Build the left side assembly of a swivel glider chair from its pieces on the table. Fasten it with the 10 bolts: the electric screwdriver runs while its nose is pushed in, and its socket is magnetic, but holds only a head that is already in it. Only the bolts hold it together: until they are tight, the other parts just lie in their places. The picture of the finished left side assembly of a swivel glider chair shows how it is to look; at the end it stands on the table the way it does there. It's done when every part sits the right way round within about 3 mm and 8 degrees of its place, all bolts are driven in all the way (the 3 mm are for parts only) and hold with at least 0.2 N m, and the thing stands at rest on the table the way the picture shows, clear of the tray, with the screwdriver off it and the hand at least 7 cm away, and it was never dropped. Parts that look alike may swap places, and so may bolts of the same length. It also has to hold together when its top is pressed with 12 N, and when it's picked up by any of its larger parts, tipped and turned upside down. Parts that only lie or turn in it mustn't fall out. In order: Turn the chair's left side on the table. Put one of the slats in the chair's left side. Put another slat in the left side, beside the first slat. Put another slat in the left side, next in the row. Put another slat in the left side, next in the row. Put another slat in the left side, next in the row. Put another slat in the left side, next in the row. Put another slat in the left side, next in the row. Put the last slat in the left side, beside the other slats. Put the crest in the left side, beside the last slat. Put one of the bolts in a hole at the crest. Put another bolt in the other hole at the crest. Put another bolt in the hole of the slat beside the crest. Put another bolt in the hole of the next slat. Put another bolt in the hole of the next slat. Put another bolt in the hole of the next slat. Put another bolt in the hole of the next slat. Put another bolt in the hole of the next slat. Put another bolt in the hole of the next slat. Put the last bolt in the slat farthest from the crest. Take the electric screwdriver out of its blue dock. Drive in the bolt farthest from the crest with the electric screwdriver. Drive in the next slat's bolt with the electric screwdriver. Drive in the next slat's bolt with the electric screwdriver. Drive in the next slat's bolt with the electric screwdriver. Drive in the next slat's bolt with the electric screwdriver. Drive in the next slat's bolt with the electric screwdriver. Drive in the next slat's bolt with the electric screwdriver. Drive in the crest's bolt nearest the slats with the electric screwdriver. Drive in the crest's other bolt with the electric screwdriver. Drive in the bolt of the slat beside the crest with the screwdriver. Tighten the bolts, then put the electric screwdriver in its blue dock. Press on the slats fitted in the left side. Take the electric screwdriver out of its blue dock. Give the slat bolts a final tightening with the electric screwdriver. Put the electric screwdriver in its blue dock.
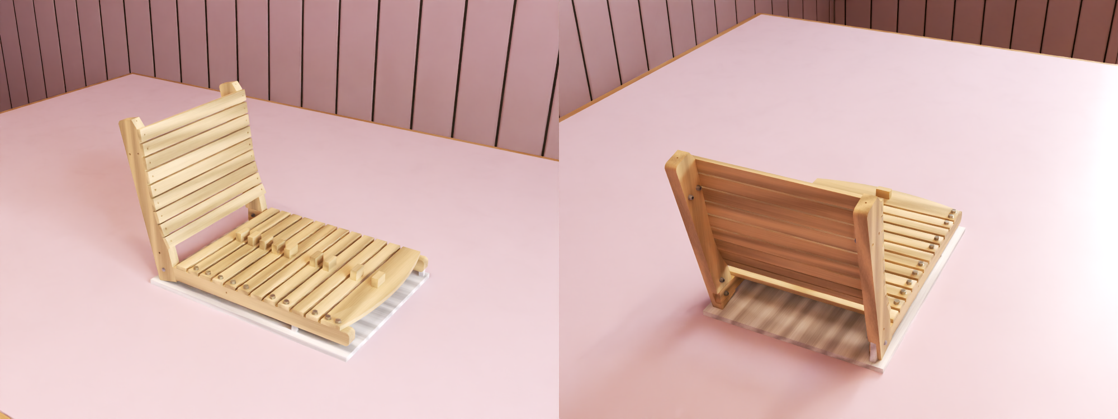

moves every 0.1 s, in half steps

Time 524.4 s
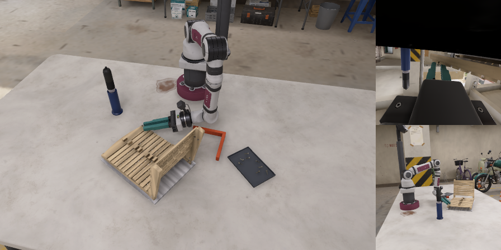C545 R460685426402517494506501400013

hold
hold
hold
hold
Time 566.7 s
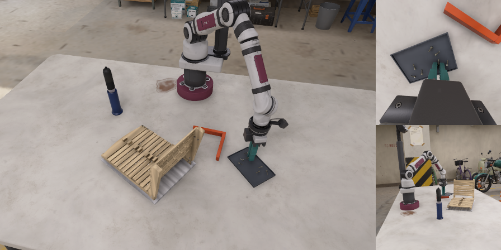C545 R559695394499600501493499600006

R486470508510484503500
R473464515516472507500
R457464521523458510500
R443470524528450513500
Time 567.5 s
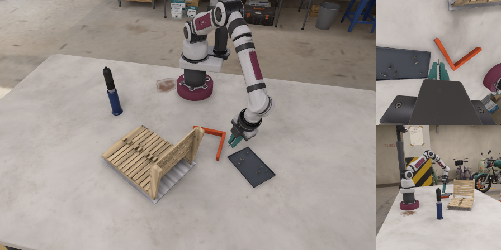C545 R540684402480594528443466575006

R422490530537442513500
R421490528537442513500
R421490528540444515500
R420490526540446515500
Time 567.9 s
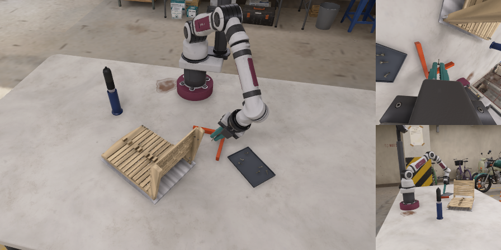C545 R524681408460583539424446536006

R422488526542446514500
R423486523544444513500
R425484522546444514500
R426482520547446516500
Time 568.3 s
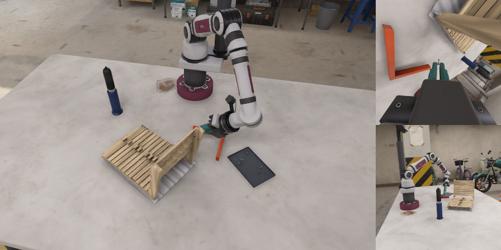C545 R509678413438566542424436488006

R427484515547448516500
R429486510547448516500
R431486509547448516500
R433486509549448515500
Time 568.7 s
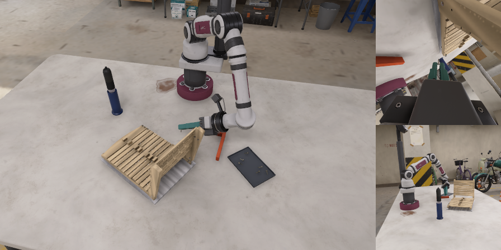C545 R494675416418546534443441443006

R435488508549450515500
R436490505549452515500
R436494505551452515500
R438500505553452514500
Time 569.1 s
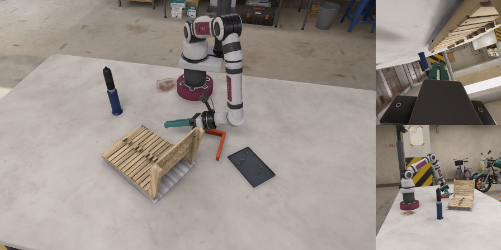C545 R481673417406529517473463411006

R443512503550454513500
R451522500545460511500
R465532498533470509500
R480534499521480505500
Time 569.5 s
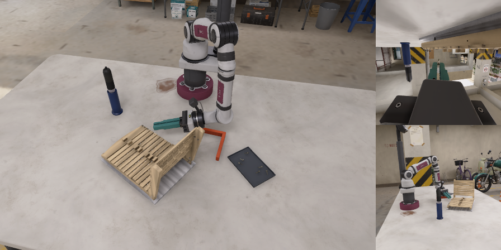C545 R471677417402519498500492400006

R491528499
R497518499
R500510500
hold
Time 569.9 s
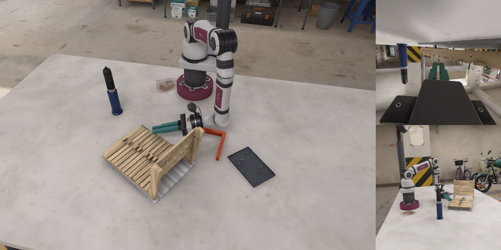C545 R470681417402518495504496400006

hold
hold
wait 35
R503504501
hold
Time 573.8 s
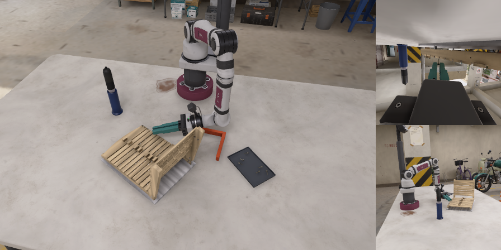C545 R470682417402519495504496400006

R501506502
R500506500
R500506500
hold
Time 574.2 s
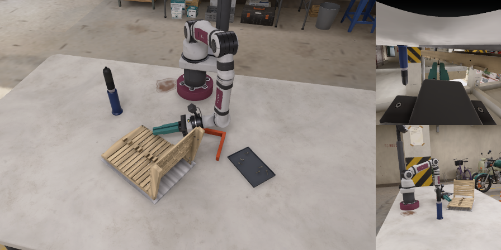C545 R470683417402518495504496400006

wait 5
R500502500
R500504500
R500508500
R500508500
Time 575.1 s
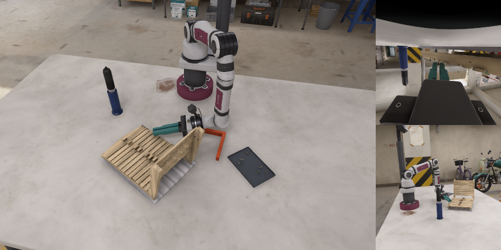C545 R470684417402519495504496400006

R500506500
hold
R500504500502498499500
hold
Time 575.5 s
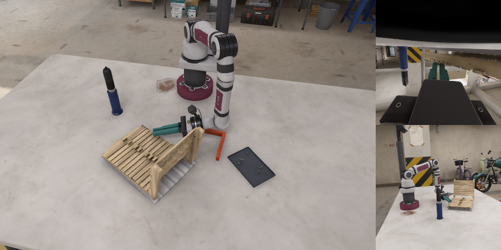C545 R470684417402518495505496400006

hold
hold
R500504500499500498506
hold
hold
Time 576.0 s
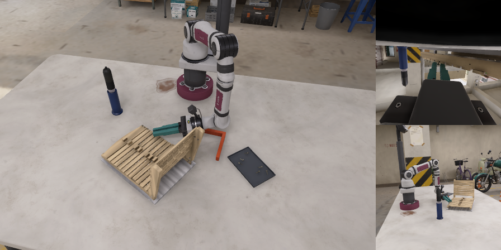C545 R470685417402518494505496400012

hold
hold
hold
hold
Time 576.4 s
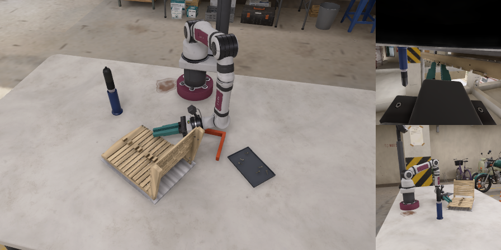C545 R470685417402518494505496400012

hold
hold
hold
hold
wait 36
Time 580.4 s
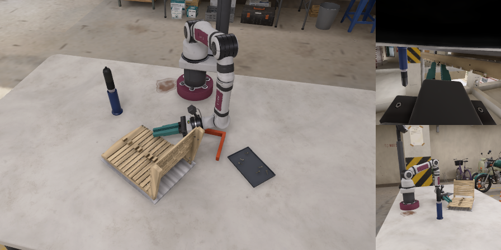C545 R470685417402519494505496400012

hold
hold
hold
hold
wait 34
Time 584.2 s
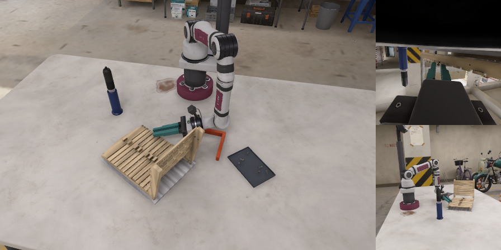C545 R470685417402519494505496400012

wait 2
R500494500
R500488500500502500500
R507478502493508498500
R516470502481516496500
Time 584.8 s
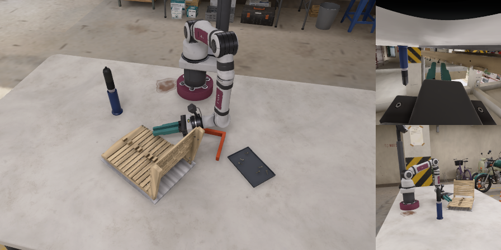C545 R471682418402519496503494400012

R529468504469528493500
R542474503460538490503
R555486503453544488500
R563496503450546487496
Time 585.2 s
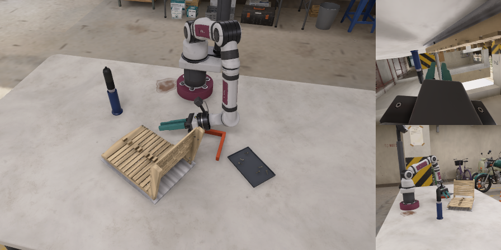C545 R479677418404526513479469407015

R567506502450548487500
R568512498452548486500
R569516495451548485500
R569516495451550485500
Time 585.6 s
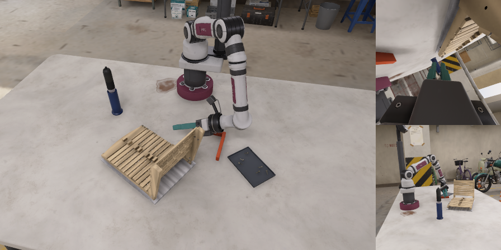C545 R493679418415543531448444435010

R570516492453550484500
R572518492454552486500
R573518489456552485500
R574514486456552485500
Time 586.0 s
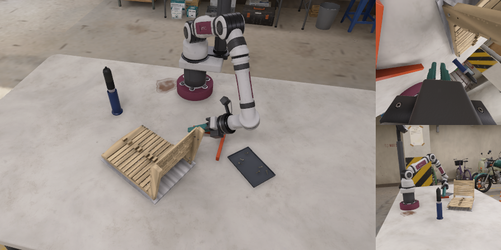C545 R507682416433562541427436478010

R575512484456552485500
R576510481457554484500
R576508479460556485500
R575504478460556485500
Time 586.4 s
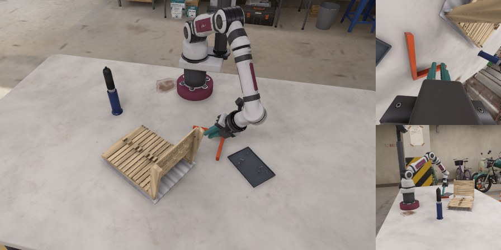C545 R523684413455580540422443525010

R579502476460556485500
R581502475462556485500
R578502474465556486500
R575504473465558486500
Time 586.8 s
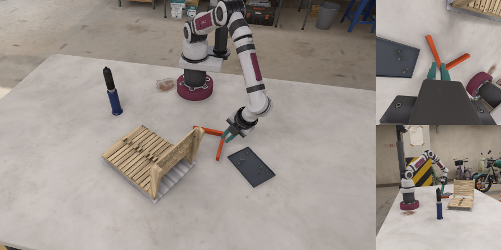C545 R538685408476592530436462566010

R571506473465558486500
R567508474465556486500
R563510476467554487500
R558516478471550486500
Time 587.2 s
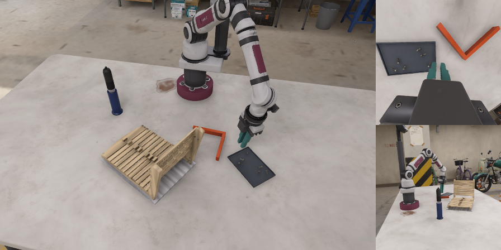C545 R552686402492599512465486593010

R543520483476540488500
R528518489484528491500
R513512495492516495500
R506506498
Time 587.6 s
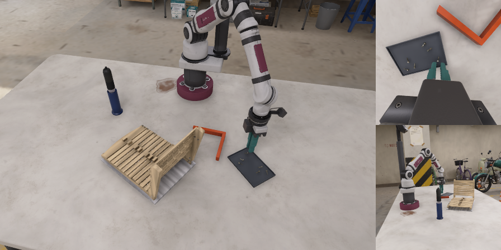C545 R559690400499600501485499599010

hold
hold
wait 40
R498502501
R497506499500506500500
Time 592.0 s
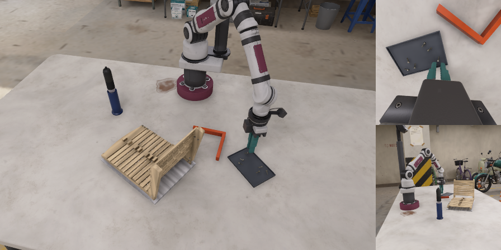C545 R559690400500600501486499599010

R496510500498510501500
R496514500498514501500
R494518500500516500500
R496518500500512500500
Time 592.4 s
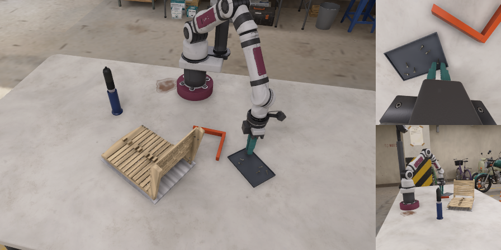C545 R558693400500600500495500600010

R497514499500506500500
R500508500
R500504500
R500502500
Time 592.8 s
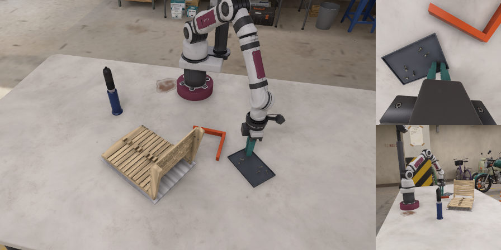C545 R558695400500600500497500600010

hold
R500502500500500500497
hold
hold
hold
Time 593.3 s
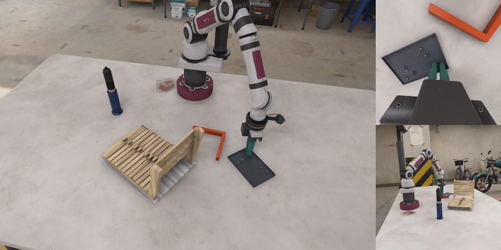C545 R558695400500600500497500600007

R500502500500500500497
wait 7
R500500500
R500496500
R497494499
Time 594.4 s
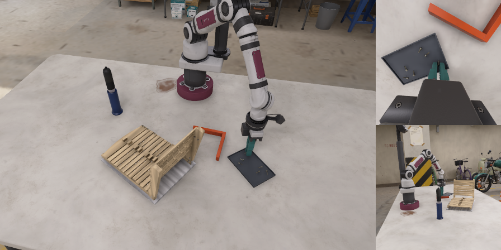C545 R558695400500600500497500600006

R497496497
R497500497
R497504497
R499506498
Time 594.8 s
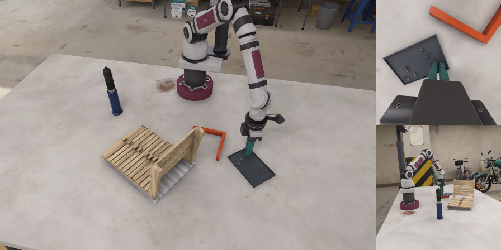C545 R557695399500600500497500600006

hold
R502502499500500500505
hold
hold
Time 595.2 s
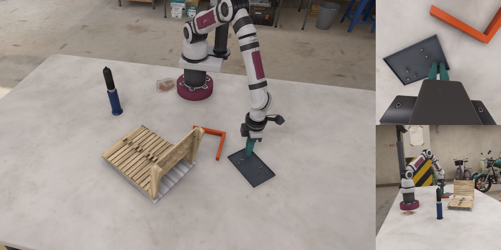C545 R557695399499600501497499600011

hold
hold
R501500502
R503498501
R504498500
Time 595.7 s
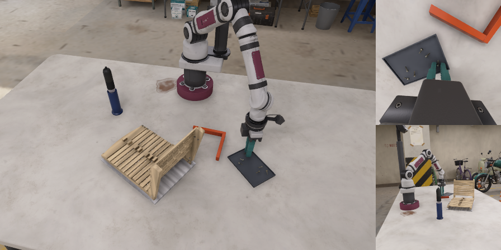C545 R558695399500600500497500600011

R504498500
R503498501
hold
hold
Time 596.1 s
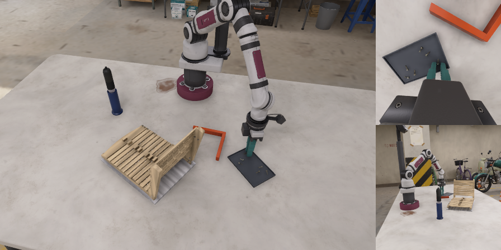C545 R558695399500600500497500600011

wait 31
R500502500500498500500
R500502500500496500500
R500502500500494500500
R502502499500492500500
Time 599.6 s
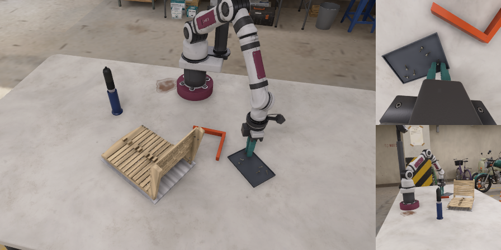C545 R558695399500600500494500600011

hold
R500502500
R500502500500500500497
hold
hold
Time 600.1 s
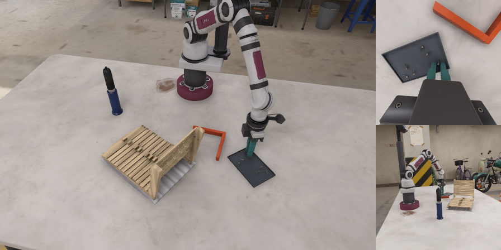C545 R558695399500600500492500600009

R500502500500500500497
hold
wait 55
R498496501500498500500
R496486501503496501500
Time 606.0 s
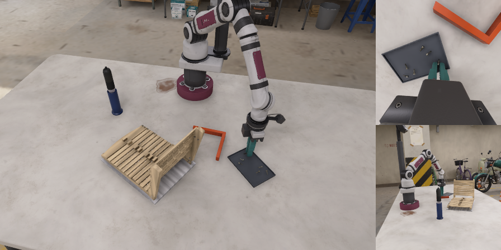C545 R558695399500600500492500600007

R489472504508488503500
R482464509515476505500
R467464515523462508500
R454470520528452511500
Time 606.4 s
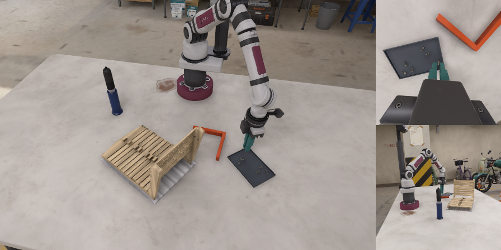C545 R554688401495599509476490597007

R443476524532446511500
R435482525535442512500
R431486527535442512500
R426488526537442512500
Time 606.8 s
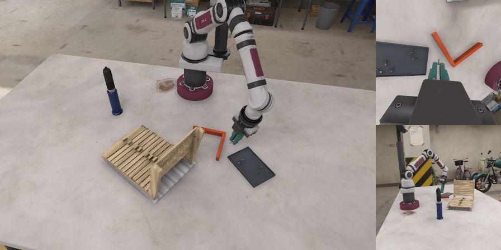C545 R542684406481595527444467576007

R426490524537444512500
R423490523537444513500
R422490521539444513500
R422490519542442514500
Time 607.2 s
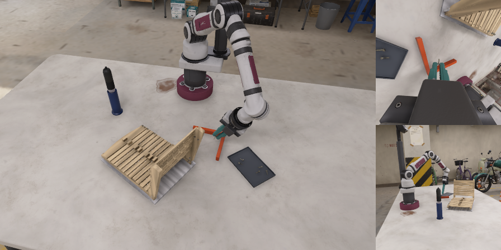C545 R526682410462584539424448538007

R425488516542444514500
R427486515542444514500
R426484514544444513500
R428484513546446514500
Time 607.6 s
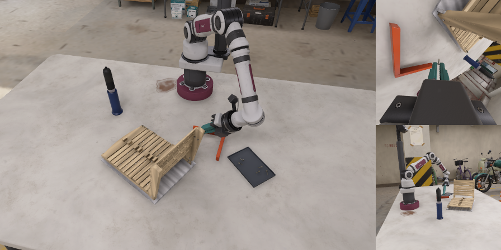C545 R511679414440568542422438490007

R427484511546446514500
R429486510546446514500
R432488507549446515500
R433488504549448515500
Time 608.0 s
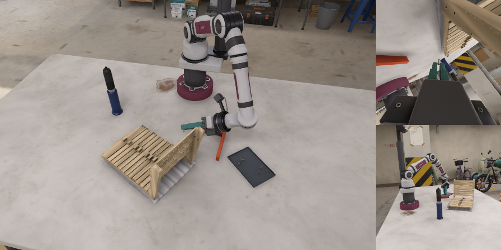C545 R497676415420548536440443444007

R436488501549448515500
R437488498551450515500
R441492497551450517500
R441496497551450517500
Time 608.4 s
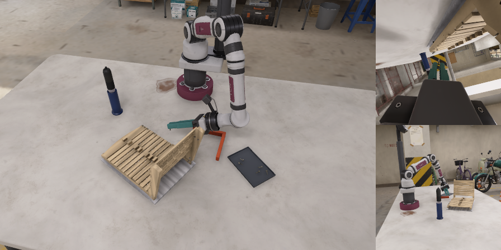C545 R484673415407530519470465411007

R447508495550454513500
R455518494547458512500
R468530495538466509500
R480536497526476505500
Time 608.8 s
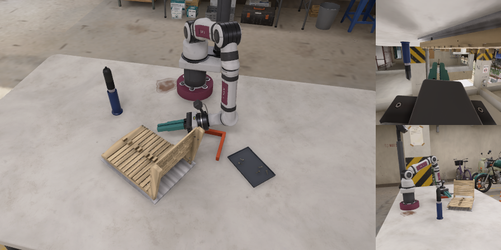C545 R475677414402519499500494400007

R489532500512486504500
R496522500504494500500
hold
R500504500
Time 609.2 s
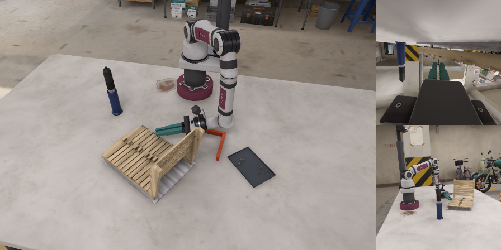C545 R473681414402518494506500400007

hold
hold
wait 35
R502502499
R504504499
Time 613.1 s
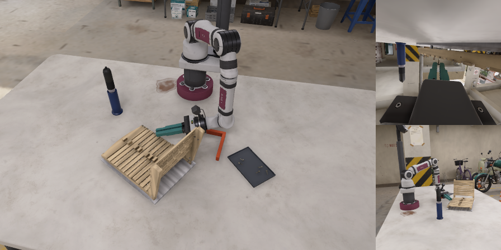C545 R474682414402518494506500400007

R502504499
R500504500
R500504500
R500504500
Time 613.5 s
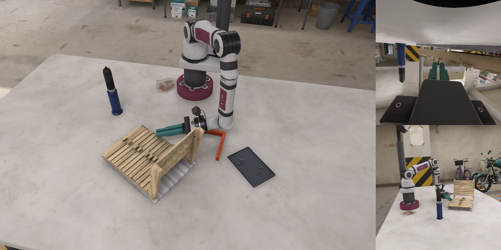C545 R474683414402518494506500400007

hold
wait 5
R501502502
R501506502
R500508500
